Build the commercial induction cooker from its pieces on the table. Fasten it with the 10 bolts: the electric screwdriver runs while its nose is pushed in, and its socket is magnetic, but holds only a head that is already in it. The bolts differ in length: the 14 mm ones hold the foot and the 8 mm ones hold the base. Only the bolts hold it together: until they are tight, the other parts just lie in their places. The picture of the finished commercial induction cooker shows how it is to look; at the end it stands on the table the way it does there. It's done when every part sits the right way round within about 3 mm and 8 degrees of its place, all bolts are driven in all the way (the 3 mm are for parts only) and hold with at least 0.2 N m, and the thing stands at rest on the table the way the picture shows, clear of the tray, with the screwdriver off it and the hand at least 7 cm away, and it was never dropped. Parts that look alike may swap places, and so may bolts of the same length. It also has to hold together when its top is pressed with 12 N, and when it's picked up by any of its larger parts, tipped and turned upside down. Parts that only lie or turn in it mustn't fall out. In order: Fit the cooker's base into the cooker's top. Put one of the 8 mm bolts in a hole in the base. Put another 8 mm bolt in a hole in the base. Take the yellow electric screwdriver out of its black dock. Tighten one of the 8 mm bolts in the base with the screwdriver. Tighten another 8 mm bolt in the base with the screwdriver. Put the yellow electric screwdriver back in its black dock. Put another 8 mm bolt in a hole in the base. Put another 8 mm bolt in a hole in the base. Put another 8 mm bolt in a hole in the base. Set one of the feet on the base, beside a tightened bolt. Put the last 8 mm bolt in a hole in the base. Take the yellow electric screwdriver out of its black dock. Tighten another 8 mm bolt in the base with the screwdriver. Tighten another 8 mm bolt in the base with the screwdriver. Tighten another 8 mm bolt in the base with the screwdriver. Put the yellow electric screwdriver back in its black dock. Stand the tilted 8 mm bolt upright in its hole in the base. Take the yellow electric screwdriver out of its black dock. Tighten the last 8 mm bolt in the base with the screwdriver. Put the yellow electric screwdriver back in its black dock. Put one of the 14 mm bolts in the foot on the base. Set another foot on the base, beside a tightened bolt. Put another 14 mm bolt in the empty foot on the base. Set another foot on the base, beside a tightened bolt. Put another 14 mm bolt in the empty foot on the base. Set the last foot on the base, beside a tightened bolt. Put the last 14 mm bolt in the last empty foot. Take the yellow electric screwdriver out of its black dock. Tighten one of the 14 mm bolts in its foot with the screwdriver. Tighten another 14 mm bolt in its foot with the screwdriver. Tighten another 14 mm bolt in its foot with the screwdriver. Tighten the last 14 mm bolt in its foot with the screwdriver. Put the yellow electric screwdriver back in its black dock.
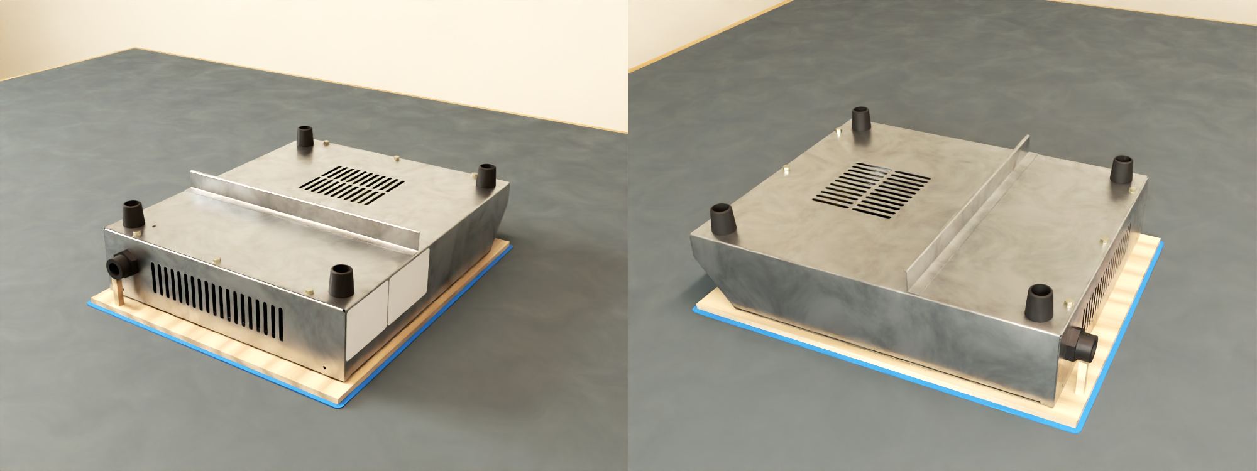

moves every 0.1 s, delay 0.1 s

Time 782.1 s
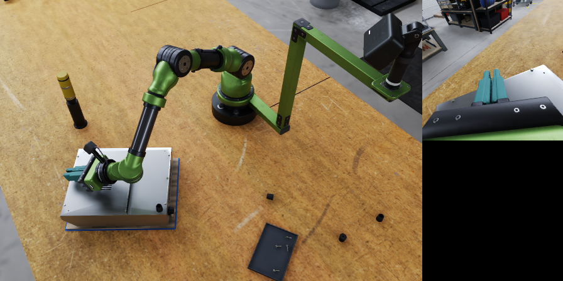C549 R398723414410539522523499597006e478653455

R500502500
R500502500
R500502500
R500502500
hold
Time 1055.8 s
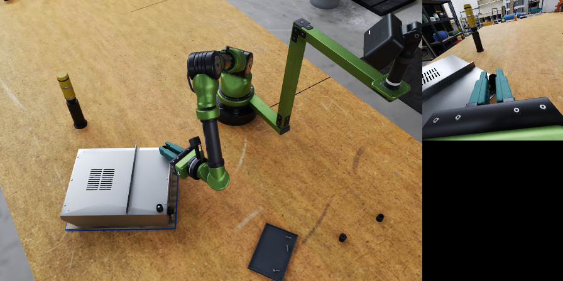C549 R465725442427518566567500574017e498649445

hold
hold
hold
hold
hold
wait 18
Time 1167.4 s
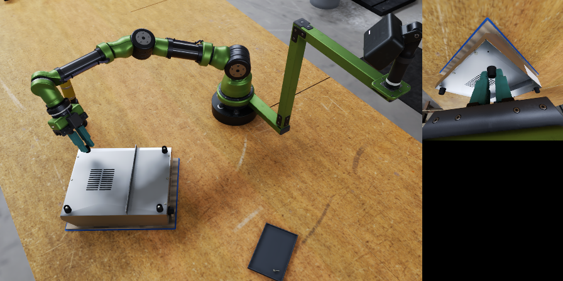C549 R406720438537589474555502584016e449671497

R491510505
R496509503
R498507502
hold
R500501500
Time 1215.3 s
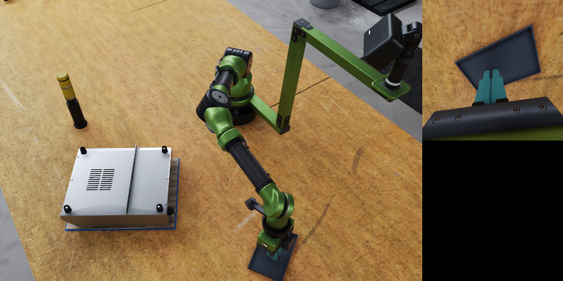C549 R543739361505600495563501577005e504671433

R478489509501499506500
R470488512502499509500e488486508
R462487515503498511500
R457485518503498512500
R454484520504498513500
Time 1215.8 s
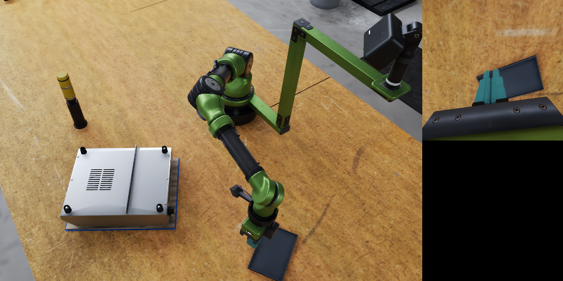C549 R528733367491600497561508579005e499665437

R452485523505497514500
R451485524505497514500e488479518
R451485524505497513500
R453485524505496513500
R454485524505496513500
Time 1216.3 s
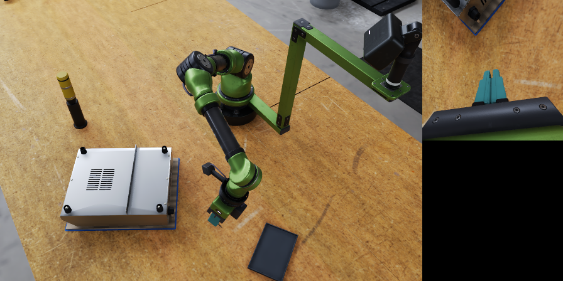C549 R499724381465593504552516584005e491650448

R454485524506497513500e494482518
R454486524506497513500
R453488525506497513500
R453490527507497513500
R453491528507496513500e494488518
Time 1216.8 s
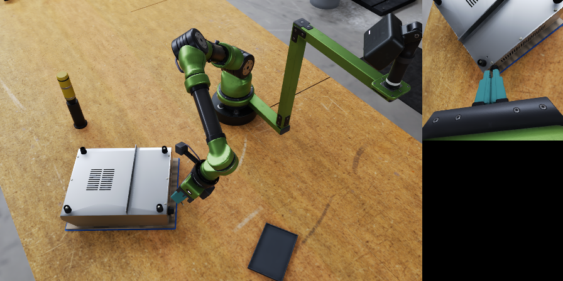C549 R476718393445583510543519588005e489642456

R454491529507496512500
R455491529507497512500
R455492528508497512500
R455494527508497512500e495494512
R456494528508498511500
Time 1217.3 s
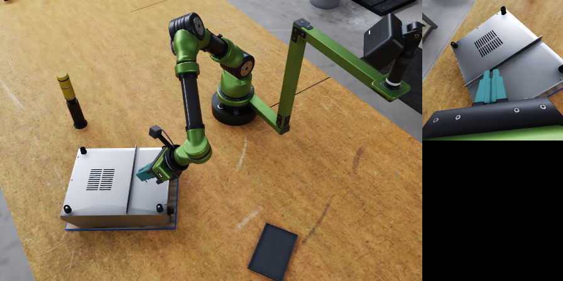C549 R448713410425564516532514594005e486635467

R456494529507498511500
R456495529507498511500
R456497529508498511500e492500509
R456499529508498512500
R456501529507498511500
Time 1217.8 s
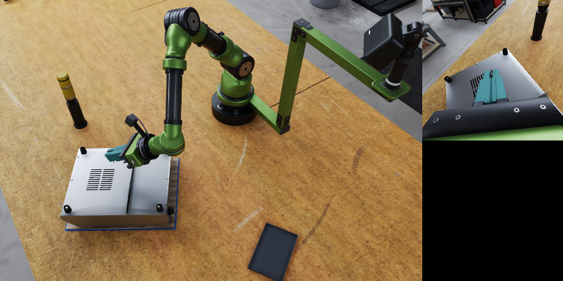C549 R424711425413544521527507596005e483634472

R458502528507498510500
R462504527507499510500e487508503
R467505522505499509500
R472506517504499507500
R481507511503499505500
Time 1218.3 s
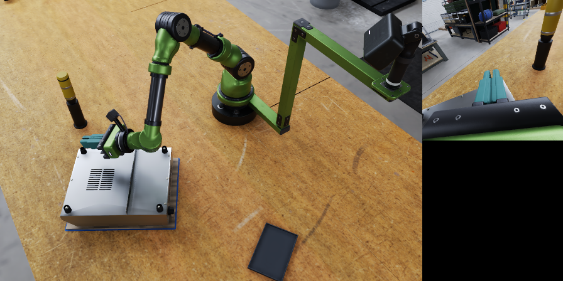C549 R406713437407528523524501597005e477638473

R489508507502500503500
R495507503
R499505501
R500503501
hold
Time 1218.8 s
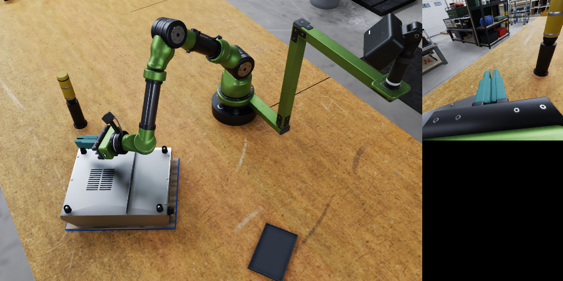C549 R401716440406524523523499597005e474641471

hold
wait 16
R500501500
R500503500
R500505500
R501507500
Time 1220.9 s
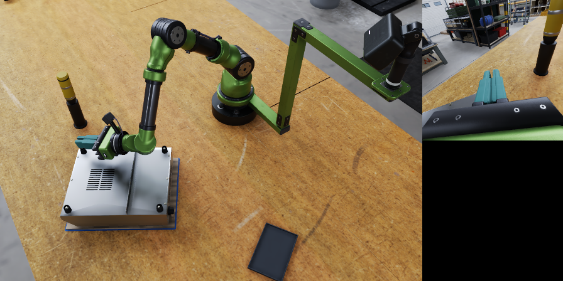C549 R401717440406524523524499597005e474642471

R501506500
R500505500
hold
R500501500
R500501500
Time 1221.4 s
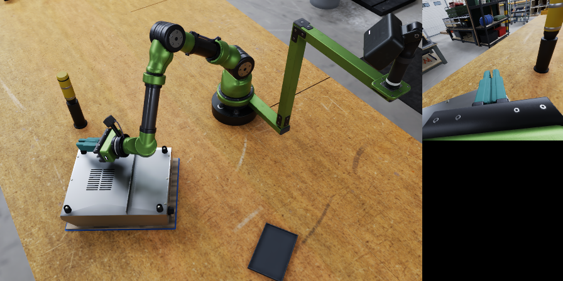C549 R401719440406524523524499597005e473644470

hold
R500501500
R500501500
R500501500
R500502500
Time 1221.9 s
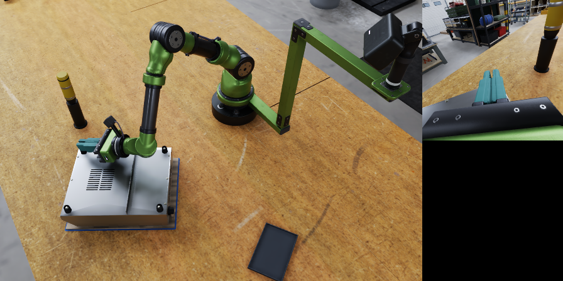C549 R401720440406524523524499597005e473644470

hold
hold
hold
hold
hold
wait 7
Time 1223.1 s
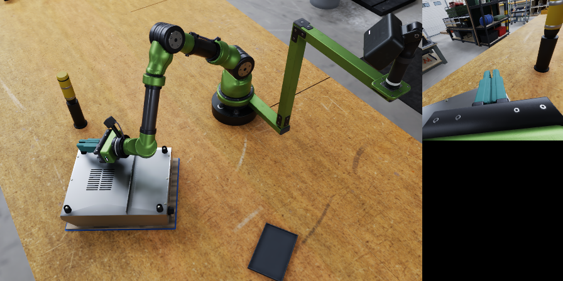C549 R401720440406524523524499597005e473644470

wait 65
R500500500500500500515
R500500500500500500507
hold
hold
hold
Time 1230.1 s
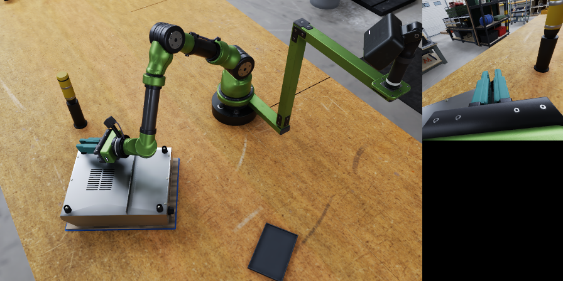C549 R401720440406524523524499597019e473644470

hold
hold
R500499501
R500497501
R500494500
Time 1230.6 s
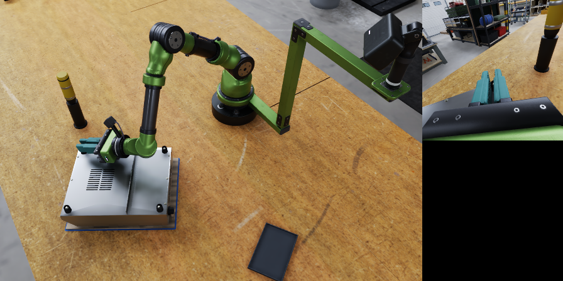C549 R401720440406524523523499597012e473644470

R500491500
R499490502
R499490503500501499517e501493509
R499488507499502498500
R497487513498503498540
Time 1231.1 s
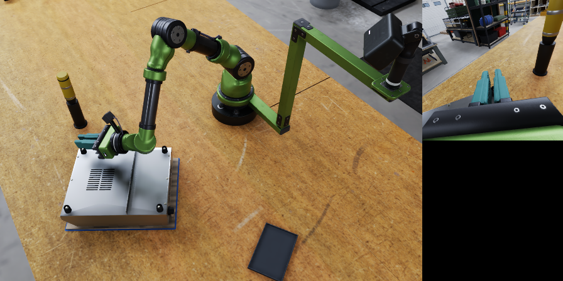C549 R401716441406524523524499597012e474641472

R496487522498505497540
R496486531498507495540
R495486538497508494534
R494486545497510494500
R494488547498511494500e507487525
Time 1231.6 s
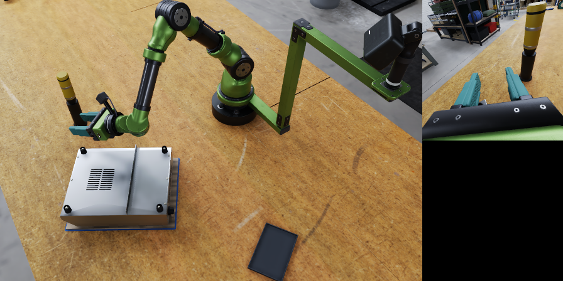C549 R398708457412534533536501593063e478631485

R495492544498511495500
R494497538499510496500
R493500532499509497500
R491503525500506499500
R490505518500503500500
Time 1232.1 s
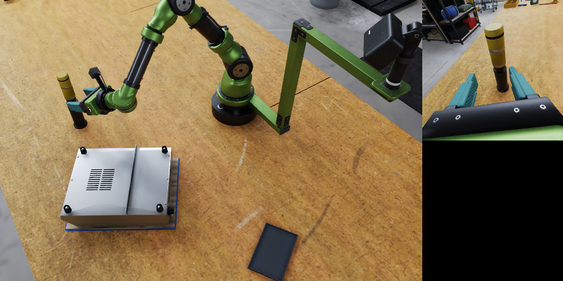C549 R395705477422541547551500586062e479629492

R490505512500502500500
R492503506
R495502503
hold
hold
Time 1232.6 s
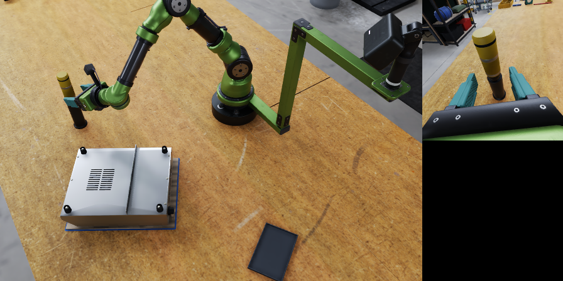C549 R391707483423541549554500584062e477631493

hold
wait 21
R497502501
R494503503
R490505507
R486507510e490507506
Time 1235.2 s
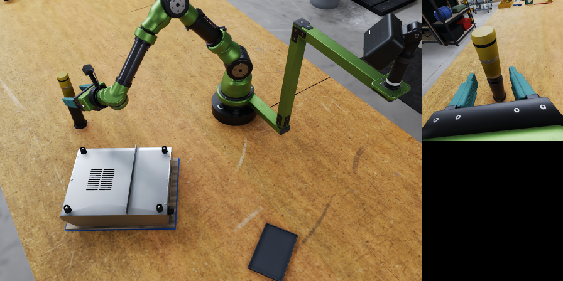C549 R389708484423541549554500584062e476631493

R485508510
R487507507
R492504505
R497502502
hold
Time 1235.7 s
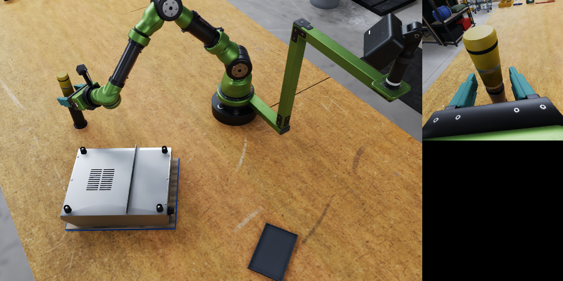C549 R383711488423541549554500584062e471635495

hold
R500500500500500500460
R500500500500500500460
R500500500500500500460
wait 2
R500500500500500500460
R500500500500500500490
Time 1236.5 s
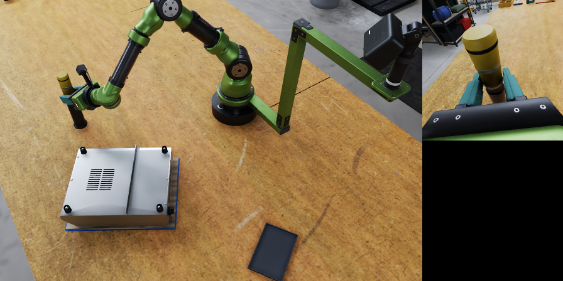C549 R383711488423541549554500584036e471635495

R500500500500500500490
R500498500500500500490
R500494500
R500489500
R500486500
R500488500
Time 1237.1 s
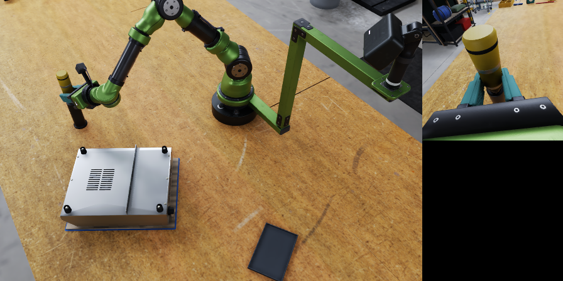C549 R383709488423541549554500584036e473633496

hold
hold
hold
R500499500
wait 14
R500495500
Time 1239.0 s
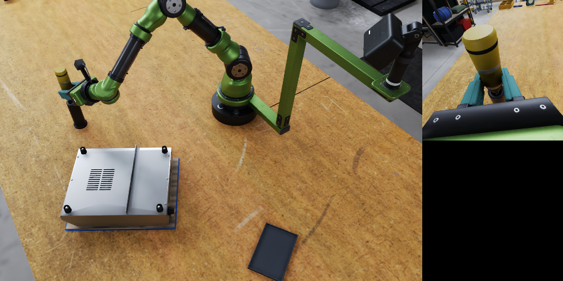C549 R383707488423541549554500584036e474633496

R500491500
R500484500
R500478500
R500472500
R500471501
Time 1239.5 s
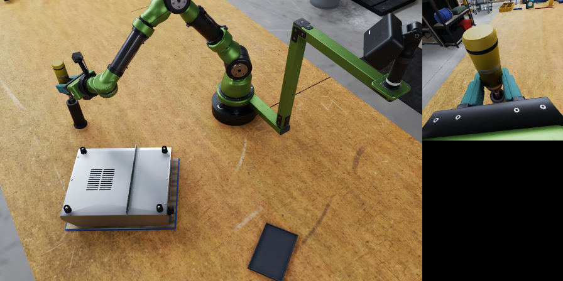C549 R383699488423541549554500584036e477630496

R500470501e512491506
R500470500
R500473497
R501478494
R504485489501499501500
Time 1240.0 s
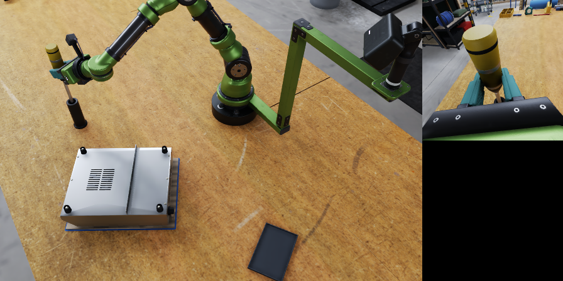C549 R383684487423541549554500584036e483625499

R507491483501498501500
R510496474500498500500
R513499466499498500500
R516502459500497500500
R517505456500497500500
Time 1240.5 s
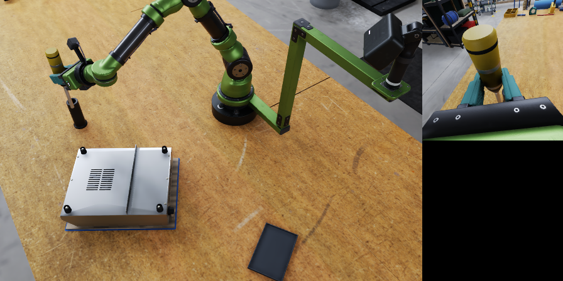C549 R388681474422541547551500586036e486624495

R518508456500497500500e495506484
R519509458500497500500
R519509461501497500500
R518509466501497500500
R513508474
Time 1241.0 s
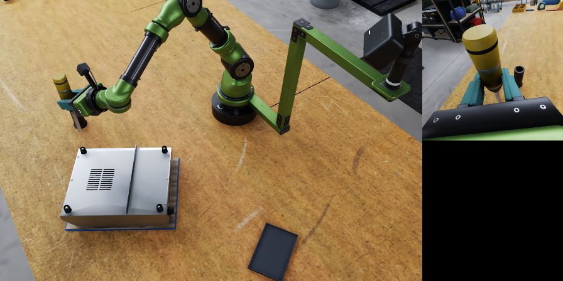C549 R399686451419541543546500589036e484627486

R509508482500499500500
R505506490
R502503495
hold
hold
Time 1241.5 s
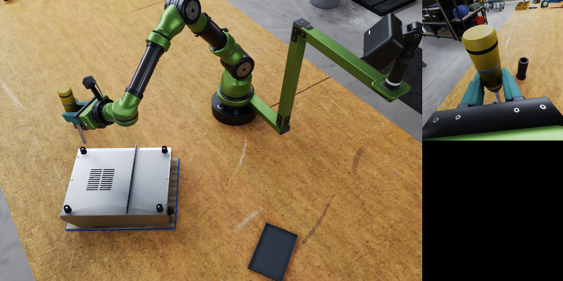C549 R402689444419541541545499589036e484630480

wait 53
R500500499
R498499495
R496499491
R496502491
R497504494
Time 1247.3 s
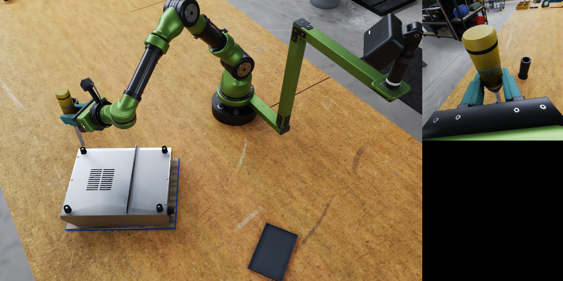C549 R401689442419541541545499589036e483631479

R498504497500499501500
R499503499
R500502501500500500500
R500501501
hold
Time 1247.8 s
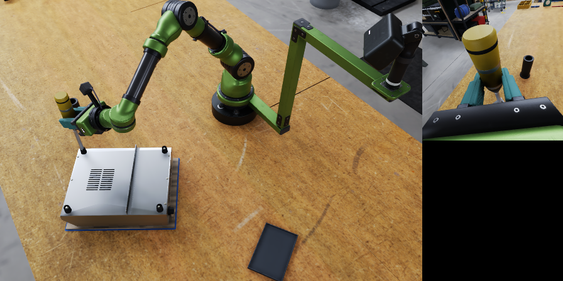C549 R400691441418541541545500589036e482632478

R500500500
R500501500
hold
R501501500e497501502
R501502500
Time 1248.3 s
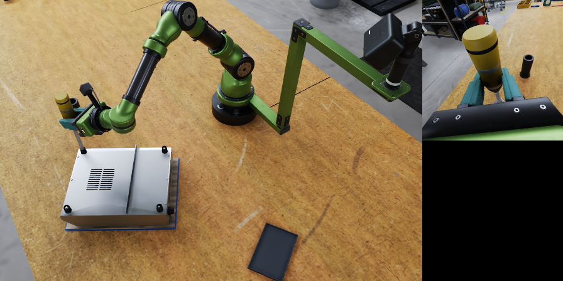C549 R400692441418541541544500590036e481632478

hold
hold
hold
hold
hold
R500500500
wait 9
R500500501
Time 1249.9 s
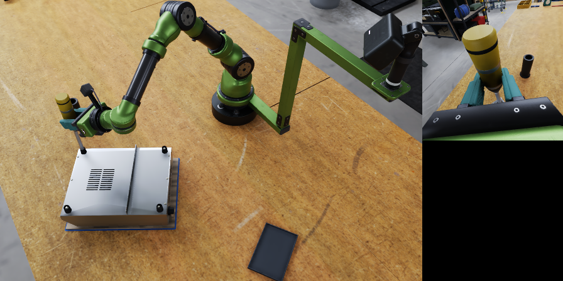C549 R400692441418540541545500589036e481633478

hold
R500500501
hold
R500500500
hold
